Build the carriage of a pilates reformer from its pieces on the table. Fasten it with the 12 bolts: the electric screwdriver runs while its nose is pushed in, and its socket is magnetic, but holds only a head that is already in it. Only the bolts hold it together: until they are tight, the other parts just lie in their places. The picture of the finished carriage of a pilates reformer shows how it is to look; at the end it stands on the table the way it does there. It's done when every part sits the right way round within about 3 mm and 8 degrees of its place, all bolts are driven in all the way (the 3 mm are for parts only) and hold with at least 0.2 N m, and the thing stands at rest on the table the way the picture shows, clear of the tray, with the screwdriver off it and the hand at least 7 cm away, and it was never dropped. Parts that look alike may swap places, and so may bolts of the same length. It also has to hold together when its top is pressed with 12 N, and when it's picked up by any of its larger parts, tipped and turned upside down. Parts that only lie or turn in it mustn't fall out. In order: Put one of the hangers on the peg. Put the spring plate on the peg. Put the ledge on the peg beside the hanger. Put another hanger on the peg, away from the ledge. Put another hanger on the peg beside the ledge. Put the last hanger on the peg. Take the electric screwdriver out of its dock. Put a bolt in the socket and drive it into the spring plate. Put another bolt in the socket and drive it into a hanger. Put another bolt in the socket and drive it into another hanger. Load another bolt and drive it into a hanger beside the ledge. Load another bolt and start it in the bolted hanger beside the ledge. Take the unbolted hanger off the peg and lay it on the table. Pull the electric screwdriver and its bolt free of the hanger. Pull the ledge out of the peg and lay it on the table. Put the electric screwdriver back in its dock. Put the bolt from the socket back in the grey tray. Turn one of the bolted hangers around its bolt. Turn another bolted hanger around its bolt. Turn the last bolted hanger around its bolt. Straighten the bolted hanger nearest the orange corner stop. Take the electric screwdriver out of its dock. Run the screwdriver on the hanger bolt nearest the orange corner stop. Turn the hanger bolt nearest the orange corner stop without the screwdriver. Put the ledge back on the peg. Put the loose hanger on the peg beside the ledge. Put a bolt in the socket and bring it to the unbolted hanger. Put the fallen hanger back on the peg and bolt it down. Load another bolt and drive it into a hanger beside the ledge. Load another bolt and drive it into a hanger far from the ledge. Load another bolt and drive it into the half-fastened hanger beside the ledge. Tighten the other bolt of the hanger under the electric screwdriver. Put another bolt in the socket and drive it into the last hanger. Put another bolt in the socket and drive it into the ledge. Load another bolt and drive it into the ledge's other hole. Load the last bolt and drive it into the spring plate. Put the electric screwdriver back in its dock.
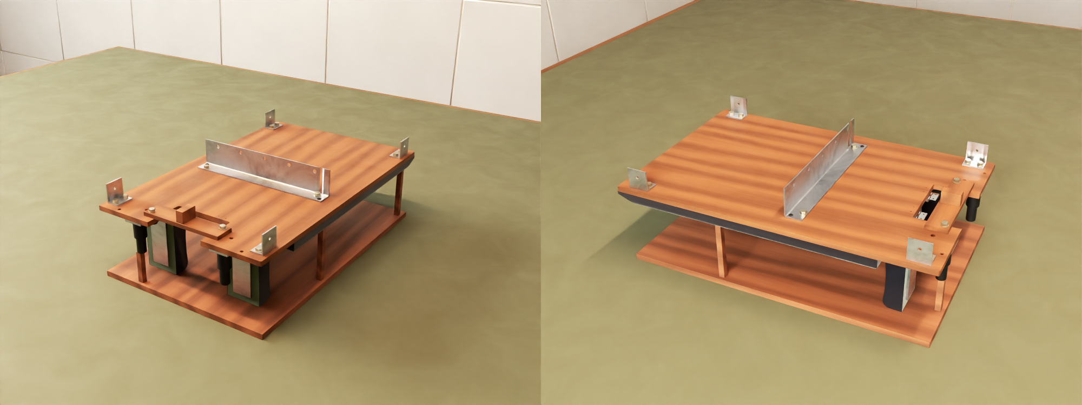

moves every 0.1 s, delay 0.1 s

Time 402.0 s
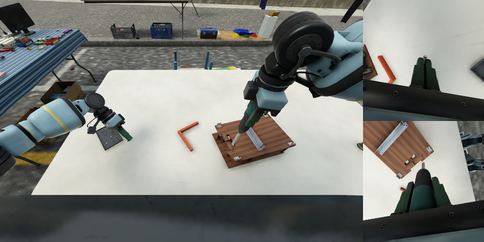C551 R546576311500600500489500401033e617539286 L447633327559573465430568523002e386573278

R450500505500480500500 L526494494472478499500
R450499505500481500500e457492523 L526494494471480499500
R449500504500481500500e457486520 L527495494470481500500
R449497504501482501500 L526492495470482501500
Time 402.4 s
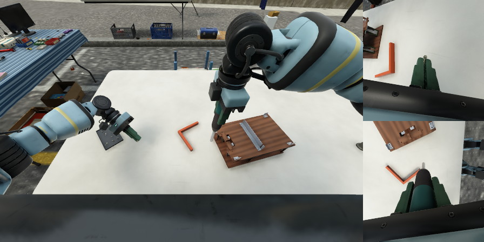C551 R526578320501600500515500401033e596537304 L455632332570557458431568477002e390577287

R449498504501483501500 L527493493468484501500
R450499505500485500500 L528493494468485501500e512509506
R450499506500486500500e452495509 L529492494468487502500
R453500505500488500500 L530491494468489502500
